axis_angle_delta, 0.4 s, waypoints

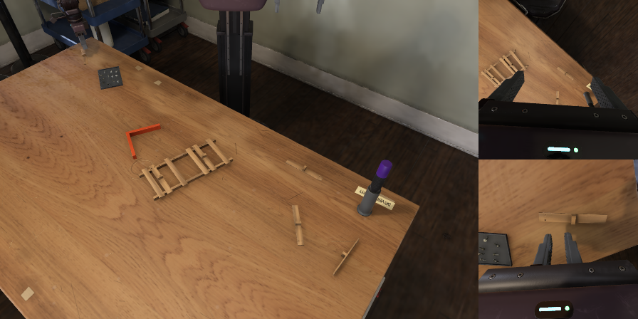R -61 -704 75, 0 0 -100, -85 -52 0, 20. L 395 202 488, 0 0 -100, 0 100 0, 110. Base. Camera 1413 61 964, -66 -2 -75, -3 100 1

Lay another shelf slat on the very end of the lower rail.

right position: -2.9 -2.8 -1.2; rotation: -0.03 0.05 -1.00 8.5
left position: 0.0 0.0 0.0
base: 0.0 0.0 0.0
